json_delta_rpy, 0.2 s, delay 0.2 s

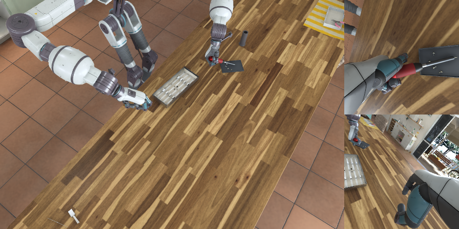R 558 -581 284, 0 0 -100, 86 51 0, 17, tips 25 32 133, 26 85 135, 9 55 93. L 678 38 64, 64 -46 -61, 70 3 71, 0, tips 84 -118 98, 31 -41 84, 7 -41 72. Base. Camera 1125 -1093 1469, -30 42 -86, 82 58 0

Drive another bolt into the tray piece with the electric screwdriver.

{"left": {"position": {"x": 5.6, "y": 5.7, "z": -0.2}}}
